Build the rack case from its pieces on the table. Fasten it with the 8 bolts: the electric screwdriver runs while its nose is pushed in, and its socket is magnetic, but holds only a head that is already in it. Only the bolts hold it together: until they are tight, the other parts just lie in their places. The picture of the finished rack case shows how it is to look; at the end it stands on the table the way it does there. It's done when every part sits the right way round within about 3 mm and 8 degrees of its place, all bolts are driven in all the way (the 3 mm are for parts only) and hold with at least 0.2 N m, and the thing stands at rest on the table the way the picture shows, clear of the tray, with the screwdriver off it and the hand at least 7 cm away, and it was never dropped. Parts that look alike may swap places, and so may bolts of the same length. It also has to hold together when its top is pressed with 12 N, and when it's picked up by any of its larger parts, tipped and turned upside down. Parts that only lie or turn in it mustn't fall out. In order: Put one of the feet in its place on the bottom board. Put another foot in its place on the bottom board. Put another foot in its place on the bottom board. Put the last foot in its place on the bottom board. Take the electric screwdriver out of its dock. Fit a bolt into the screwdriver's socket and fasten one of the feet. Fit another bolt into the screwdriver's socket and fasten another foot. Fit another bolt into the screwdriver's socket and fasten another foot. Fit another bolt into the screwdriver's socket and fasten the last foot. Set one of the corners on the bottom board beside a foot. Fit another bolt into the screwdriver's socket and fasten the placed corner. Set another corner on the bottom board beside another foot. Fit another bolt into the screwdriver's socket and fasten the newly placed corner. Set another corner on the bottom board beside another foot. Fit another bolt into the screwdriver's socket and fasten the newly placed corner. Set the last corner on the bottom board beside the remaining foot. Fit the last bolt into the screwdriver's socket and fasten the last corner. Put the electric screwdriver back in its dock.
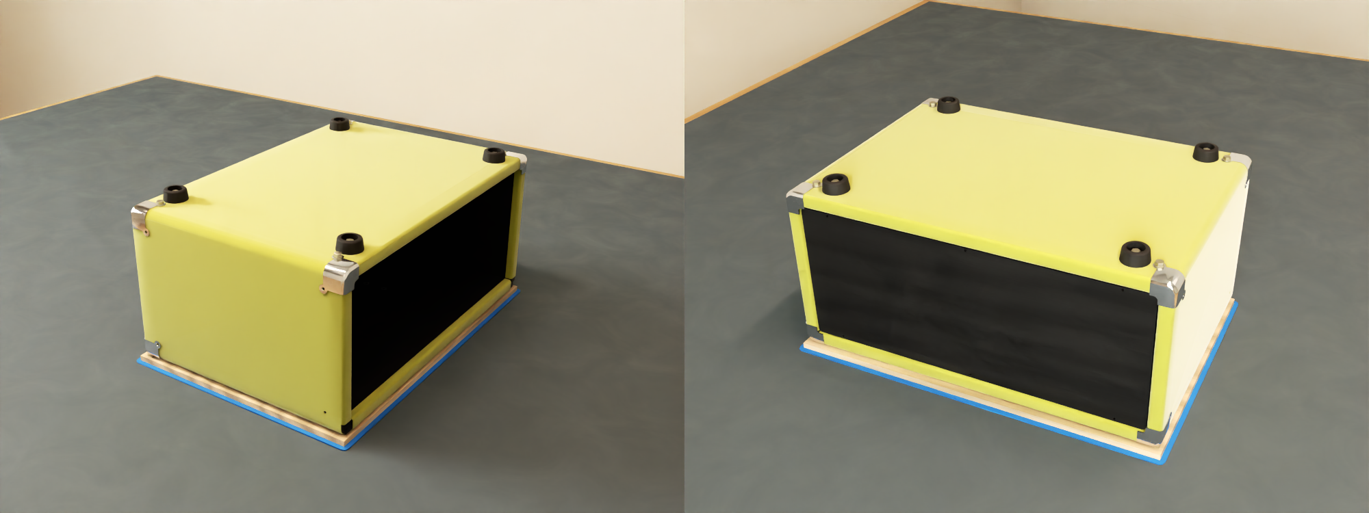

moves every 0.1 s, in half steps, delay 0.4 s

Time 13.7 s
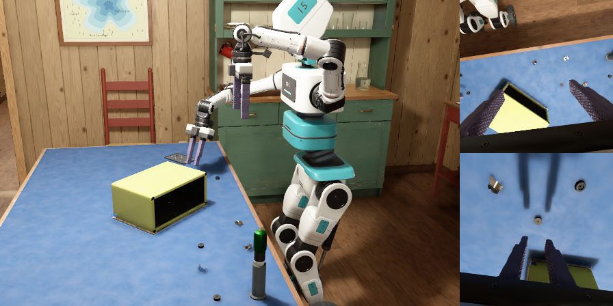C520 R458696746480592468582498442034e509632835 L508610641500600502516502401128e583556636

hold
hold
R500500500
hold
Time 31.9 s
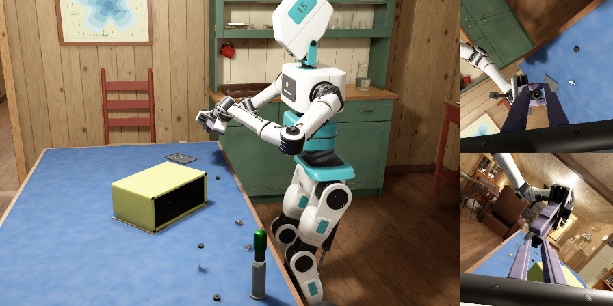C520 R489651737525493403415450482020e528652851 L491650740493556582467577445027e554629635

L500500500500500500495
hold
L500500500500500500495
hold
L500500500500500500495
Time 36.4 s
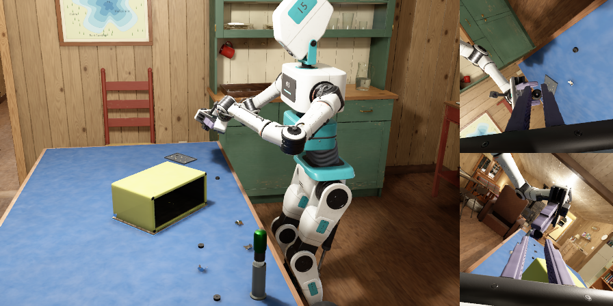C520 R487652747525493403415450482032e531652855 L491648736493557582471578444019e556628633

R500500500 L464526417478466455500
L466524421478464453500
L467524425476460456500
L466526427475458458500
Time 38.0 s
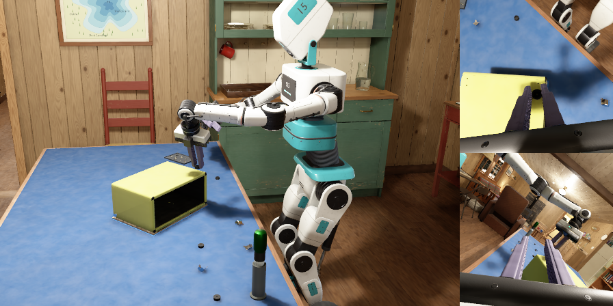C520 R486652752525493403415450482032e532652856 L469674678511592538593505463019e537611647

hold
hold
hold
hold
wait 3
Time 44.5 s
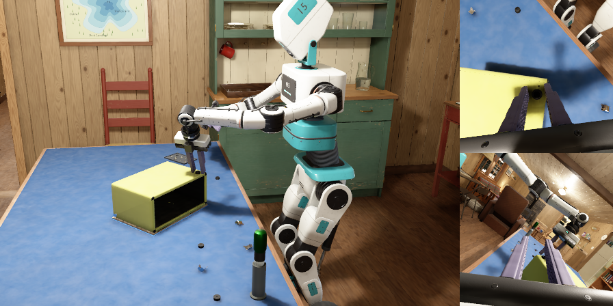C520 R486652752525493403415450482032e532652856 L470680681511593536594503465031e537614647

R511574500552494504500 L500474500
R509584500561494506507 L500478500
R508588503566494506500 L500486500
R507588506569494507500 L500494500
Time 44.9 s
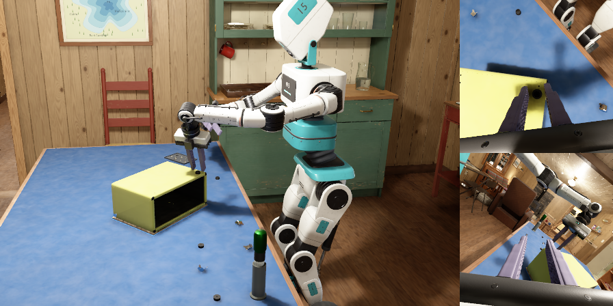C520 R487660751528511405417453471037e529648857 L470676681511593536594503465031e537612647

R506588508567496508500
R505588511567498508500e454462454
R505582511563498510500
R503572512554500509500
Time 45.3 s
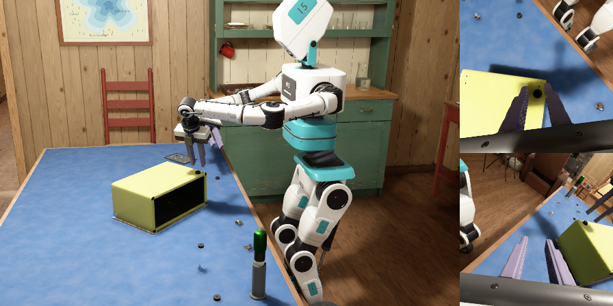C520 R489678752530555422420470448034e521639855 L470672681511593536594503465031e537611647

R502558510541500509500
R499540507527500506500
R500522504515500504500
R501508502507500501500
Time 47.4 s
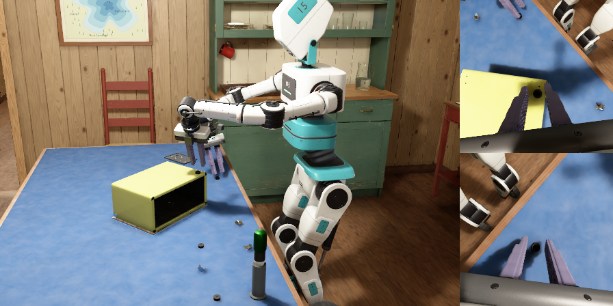C520 R489708755524592468423498437034e511636837 L470672681511593536594503465031e537610647

hold
hold
R498500501500500500495
hold
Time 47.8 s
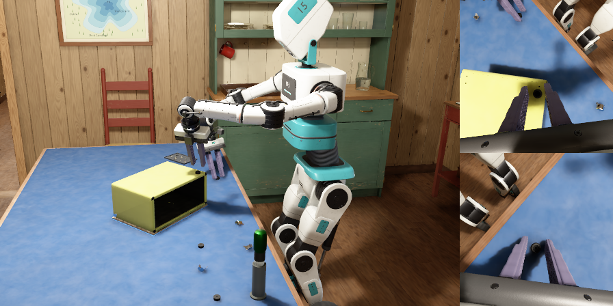C520 R490712755524592468423498437034e511638836 L470672681511593536594503465031e537610647

R500500500500500500495
hold
R500500500500500500495
hold
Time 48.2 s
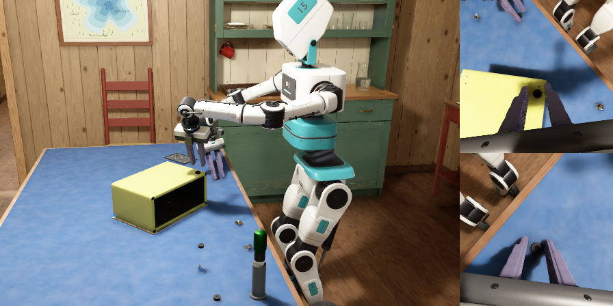C520 R489712755524592468423498437034e511638836 L470672681511593536594503465031e537610647

R500500500500500500495
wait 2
R500500500500500500495
hold
R500500500500500500495
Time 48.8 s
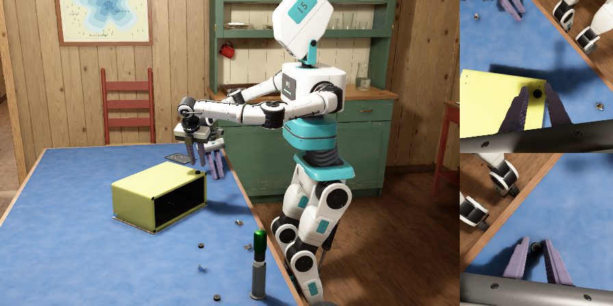C520 R490712755524592468423498437024e511638836 L470672681511593536594503465031e537610647

hold
R500500500500500500495
R500500500500500500504
hold
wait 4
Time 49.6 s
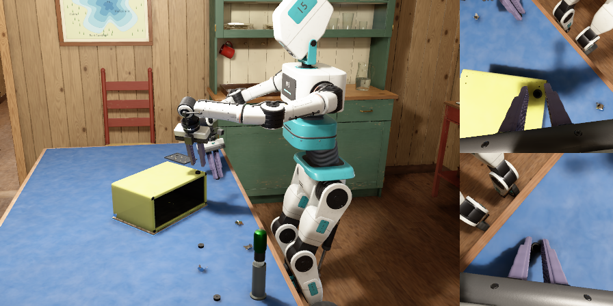C520 R490712755524592468423498437019e511638836 L470672681511593536594503465031e537610647

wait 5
R500496500 L500496500
R500490500 L500490500
R500480500 L500484500
R500466500e492480508 L500478500
R500452500 L500476500
R502438499 L500480500
R502430499 L500486500
R500432500
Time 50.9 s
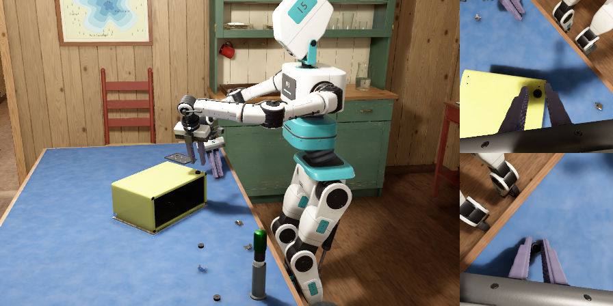C520 R490709755524592468423498437019e511635837 L470670681511593536594503465031e537609647

R500442500
R502460499
R500476500
R500490500
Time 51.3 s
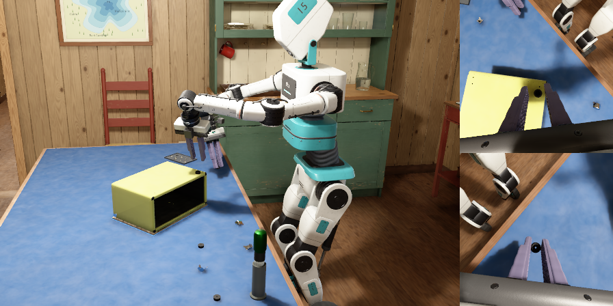C520 R490695755524592468422498437019e509629839 L470666681511593536594503465031e537608647

hold
hold
hold
hold
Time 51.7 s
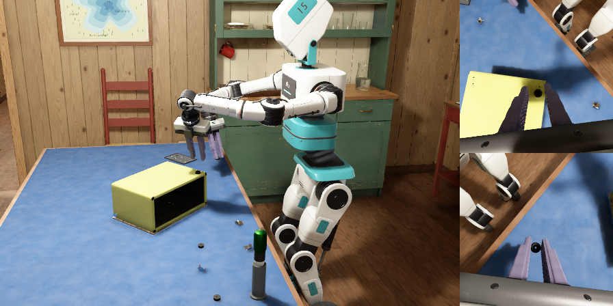C520 R490687755524592468423498437019e508627839 L470666681511593536594503465031e537608647

B500500502
R500500496 L504500494500498500500 B500500508
R501500487500496500500 L511500484500496500500 B500500518
R501500473500492500500 L518500471502494499500 B500500529
R503500466500492500500 L524500464502492499500 B500500539
R505500465501492502500 L527500462500490500500 B500500548
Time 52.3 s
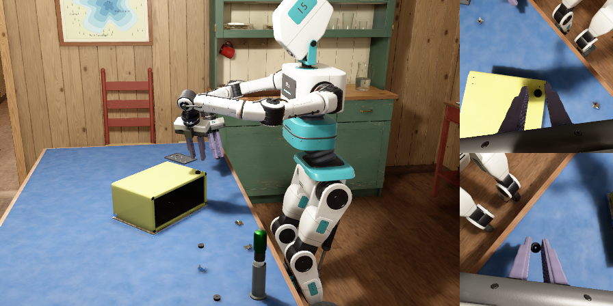C520 R490687754524592468423498436019e507627838 L470666680511593536594503466031e538608646

R505500467499492503500 L528500464500492500500 B500500556
R507500471498492501500e495494469 L528500468500492500500 B500500564
R509500474500494500500 L526500475500492500500 B500500569
R508500479500494500500 L524500481500494500500 B500500573
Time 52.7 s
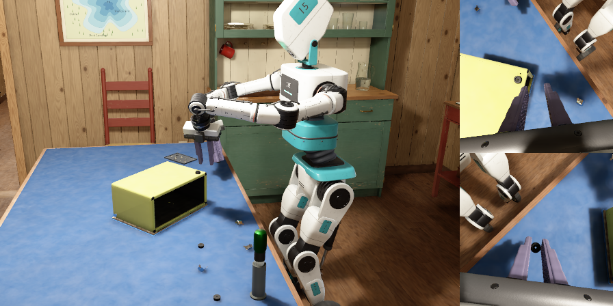C520 R491687738529591472433499426019e497627820 L483666662505593537598502480031e558609634

R506500484 L520500485502496499500 B500500576
R506500489498496501500 L516500491 B500500578
R505500491 L511500495500498500500 B500500578
B500500576
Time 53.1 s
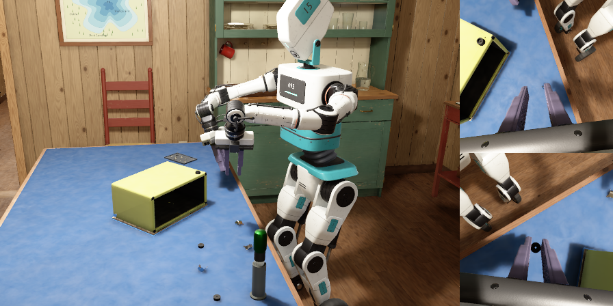C520 R500687710535592480454498411019e487627791 L511666635495593537600503506031e592609624

R499500503 L498500501 B500500572
R494500507500502500500 L489500505500502500500 B500500567
R489500509500504500500 L483500505500504500500 B500500562
R486498513500506500500 L476498506499506498500 B500500555
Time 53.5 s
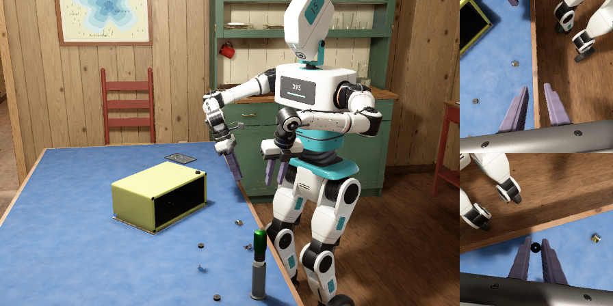C520 R515687685539591490480498402019e483627761 L546666615485593535595503532031e627609625

R485500515500506500500 L472498506499506498500 B500500546
R479500518500506500500 L464500507500508500500e464492498 B500500536
R476500519500508500500 L459500507500508500500 B500500527
R474500520500508500500 L456500508500508500500 B500500516
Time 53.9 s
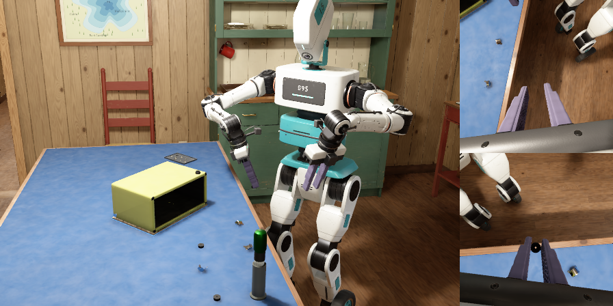C520 R529687671540592497498498400019e482627740 L573666607479593531587503549031e648609633

R474500520502508499500 L453500507500508500500 B501500506
R474500520501508497500 L455500506500508500500 B509500501
R479500516499506498500 L465500504499506498500 B523500500
R485502506500504500500 L478502501499504498500 B537500500
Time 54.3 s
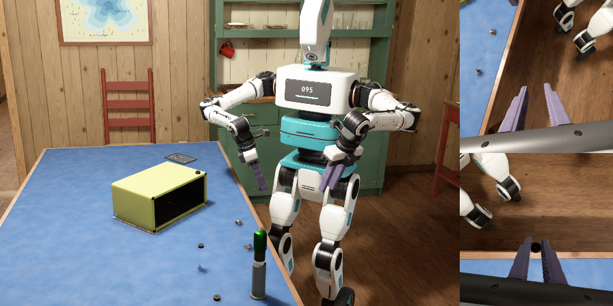C520 R533687668540592499502498400019e480627736 L580666606478593531585503553031e649608636

R494504501 L488504498 B549500500
B556500500
L499502498 B558500500
B556500500
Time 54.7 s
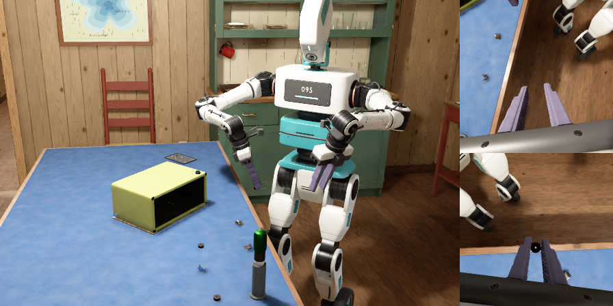C520 R525687666540592496498497400019e472627733 L569666603480593531587503549031e637608629

B550500500
B540500500
R501498502 B526500500
B512500500
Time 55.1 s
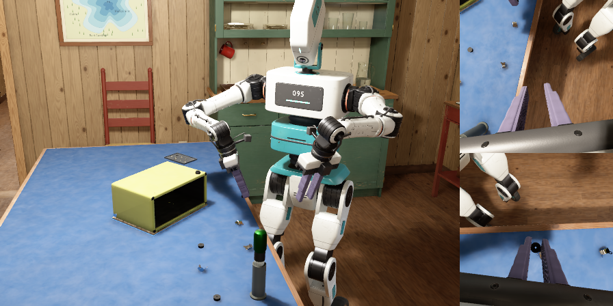C520 R512687645540592497497498400019e459627712 L555666581480593532588502548031e623608607

hold
hold
hold
hold
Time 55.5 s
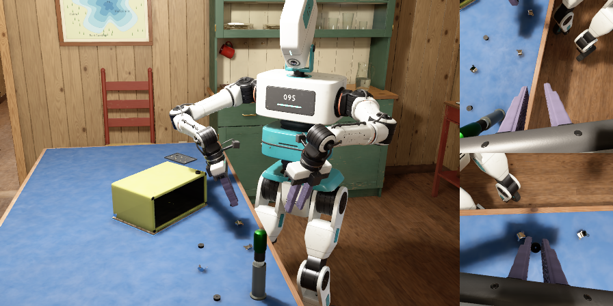C520 R504687631540591497497498400019e453627701 L547666568480593532588502548031e616608596

hold
hold
hold
hold
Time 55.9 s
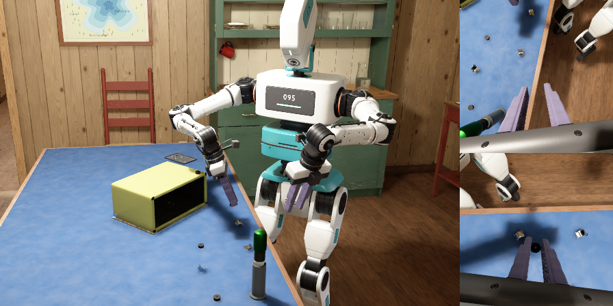C520 R504687632540592497497498400019e453627701 L547666568480593532588503548031e617608597

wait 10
R498498501
R490494502500504500500
R476486506501510502500
R459476511501516502500
R443468514502520504500
R427462518502524504500
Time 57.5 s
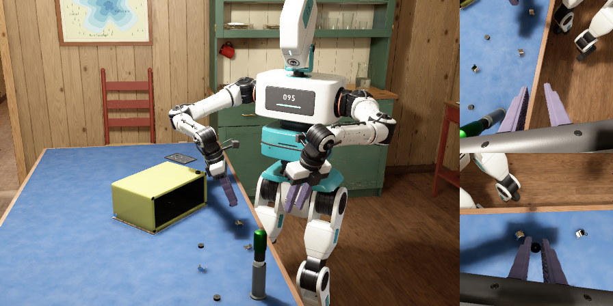C520 R504687632540592497497498400019e452627702 L547666568480593532588503548031e617608596

R417458521502524504500
R412460523501524502500
R410462524503524501500
R408466524503524503500
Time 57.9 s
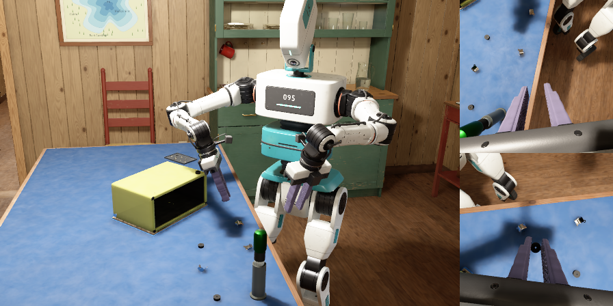C520 R494681635537592492484498401019e448623710 L547666568480593532588503548031e617608596

R409468522502524504500e487474545
R408470524501524502500
R408470524501524502500
R407472523498524501500
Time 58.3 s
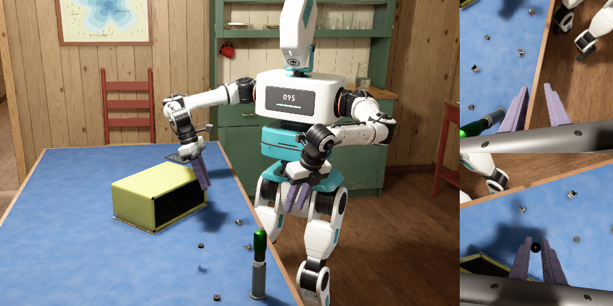C520 R474672640534593486466499406019e443619721 L547666568480593532588503548031e617608596

R408474524498522501500
R406476525501522502500
R406478523501524502500
R406482523498526501500
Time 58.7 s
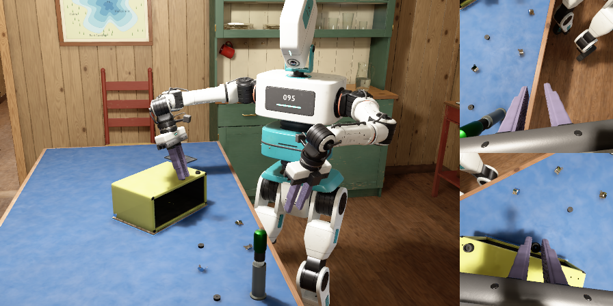C520 R454665645530593480449498414019e442614730 L547666568480593532588503548031e617608596

R406488525498526501500
R406496525500526500500e500488509
R406506525500528500500
R410518524497530499500
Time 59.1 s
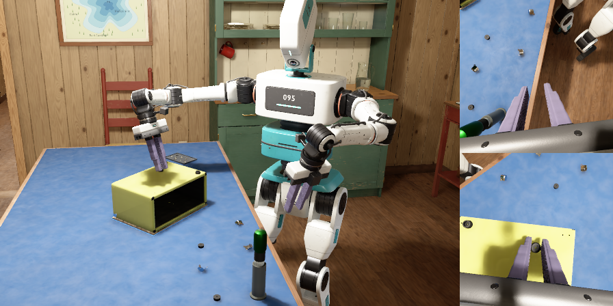C520 R434660651526593475434498425019e441612734 L547666568480593532588503548031e617608596

R417530521497530499500
R433542516497526499500
R452544510497522499500
R471536504498516501500
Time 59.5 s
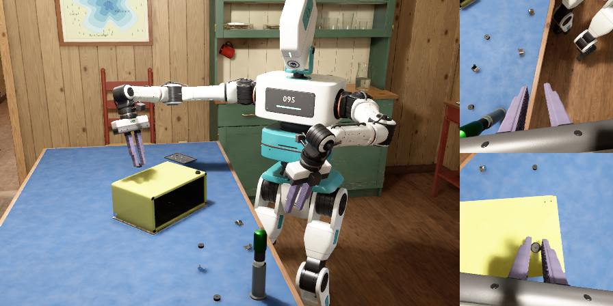C520 R414660656521593469420498440019e441611734 L547666568480593531588503548031e617609596

R486524502498510501500
R494512501
R500504500
hold
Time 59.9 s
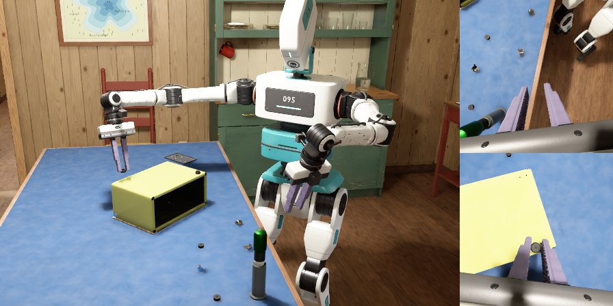C520 R401669660517592464410499456019e441614734 L547666568480593531588503548031e617609596

hold
hold
hold
hold
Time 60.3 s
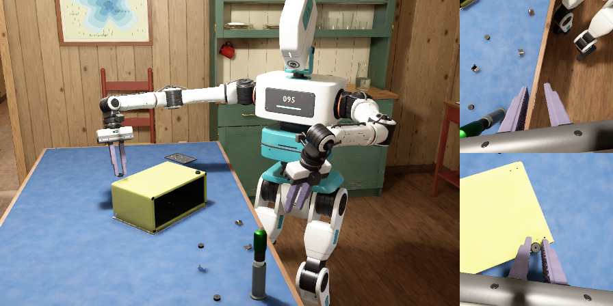C520 R400671660515591463409498459019e441615734 L547666568480593531588503548031e616609596

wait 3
R500500500500500500507
R501502497
R501504493
R503506488
R504510485
R504512485
R504512489
R502510495
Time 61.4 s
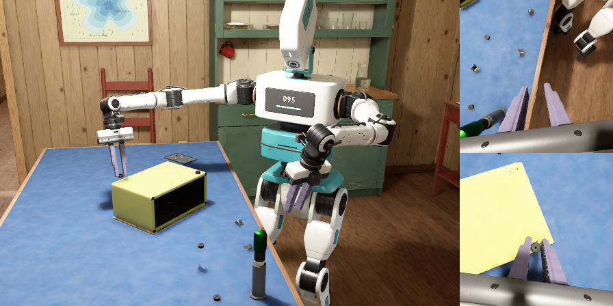C520 R400672658515591463409498459020e441615733 L547666568480593531588503548031e616609596

R501508497
R501506497
R502504499
R500502500
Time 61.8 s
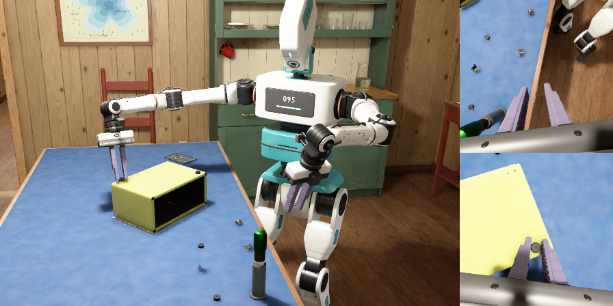C520 R401674656515592463409498459020e441616732 L547666568480593531588503548031e616609596

R500502500500500500514
R500502500500500500511
hold
hold
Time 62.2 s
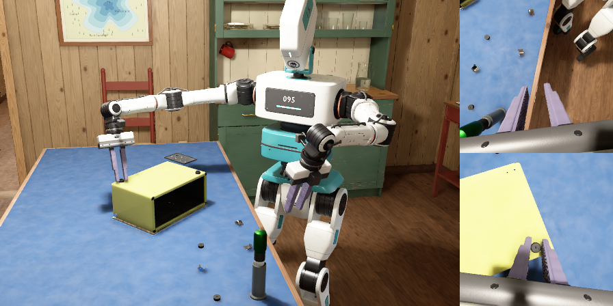C520 R401675656515591463409498459020e441616732 L547666568480593531588503548031e616609596

hold
hold
hold
hold
hold
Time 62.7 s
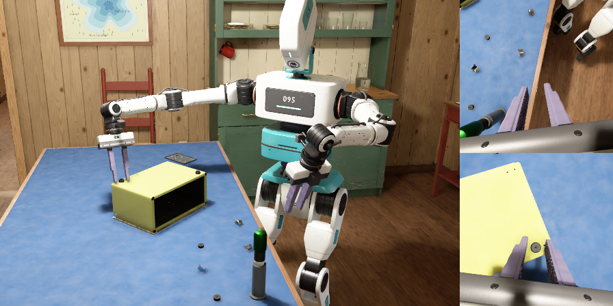C520 R401676656515591463409498459031e441617732 L547666568480593532588503548031e616609596

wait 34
R500496500
R500488500
R506478498502498504500
R516468491501492508500
R527464482501484513503
R543466468502476519500
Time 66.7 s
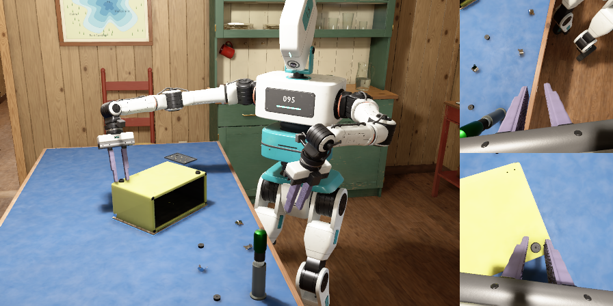C520 R401675656515591463409498459031e441616732 L547666568480593531588503548031e616609596

R560474457504472524500
R571482447505470526500
R575490441507468525500e501490471
R579498440507468525500 Le500500500
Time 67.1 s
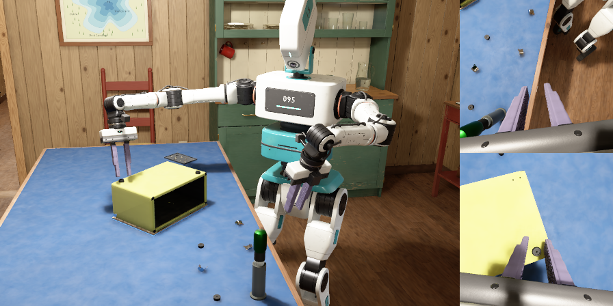C520 R405668653511593464413492451031e441614733 L547666568480593532588503548031e616609596

R579500442508468525500e507496451
R582502443508468523500
R581512445510470522500
R578514442511470521500
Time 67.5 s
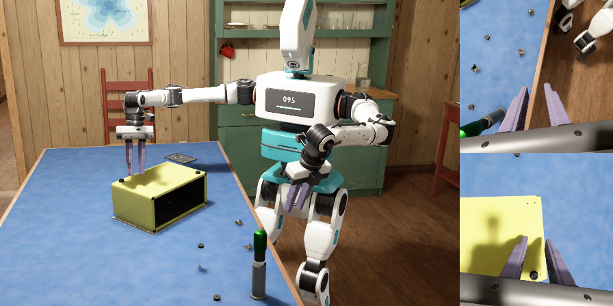C520 R421665641500595470430478432034e441612728 L547666568480593532588502548031e616609596

R578516444511470521500e523494422
R579520446511470521500
R575526448513472520500
R573532447515472520500
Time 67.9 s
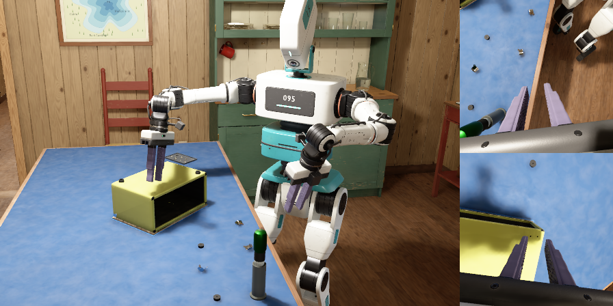C520 R438666628489596475453473416034e445612713 L547666568480593532588502548031e617608596

R572544449515470520500
R567552454514470518500
R560560457516472517500e562514432
R551570463516474517500
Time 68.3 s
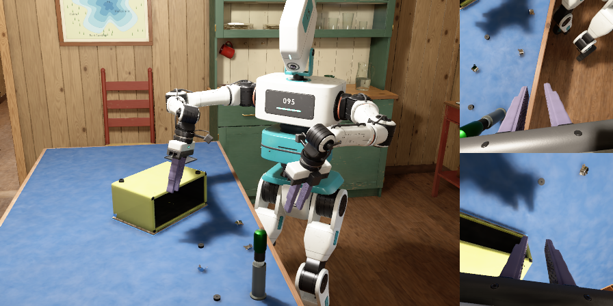C520 R455671616478596481478476405034e453612695 L547666568480593531588503548031e616609596

R541576469515476515500
R526578480512480512500
R516564487508484509500
R510546493505490507500
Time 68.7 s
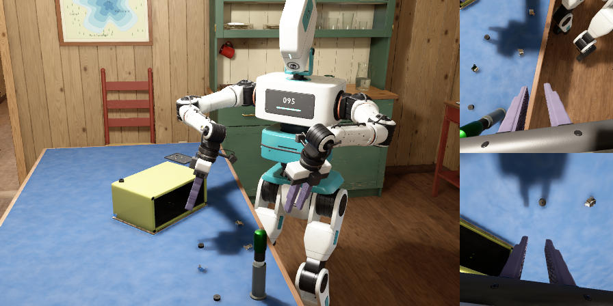C520 R469682605468594487502487401034e467616679 L547666568480593531588503548031e617608596

R505528496503494503500
R502512499
hold
hold
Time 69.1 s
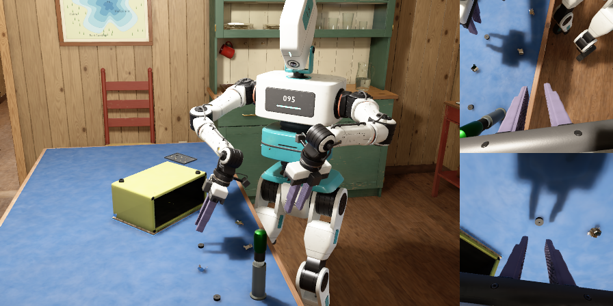C520 R475697601462592491516497401034e477623673 L547666568480593531588502548031e617608596

hold
hold
hold
hold
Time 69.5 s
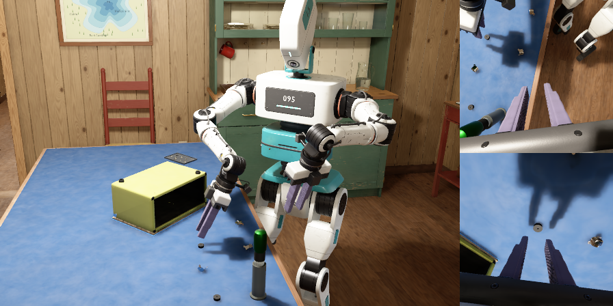C520 R475700601461592492518499402034e477624673 L547666568480593531588503548031e617608596

hold
R500504500
R498510501
R498518501
R498526501
R497532499
R496532500e504510498
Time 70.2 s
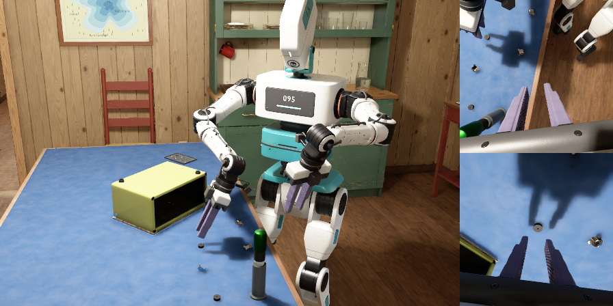C520 R475701601461592492518499402034e478624673 L547666568480593531588503548031e617608596

R498530501
R499520498
R501512497
R502510499
